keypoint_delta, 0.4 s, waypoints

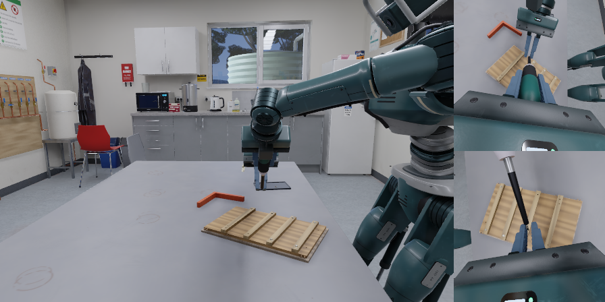R 103 282 874, -5 80 -60, -100 0 8, 10. L 95 172 751, 6 70 71, 100 0 -8, 30. Base. Camera 404, 0 19 98, 100 1 0

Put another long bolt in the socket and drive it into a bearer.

R501499499504500499495500500 L500499500470500504530500499 B500500500
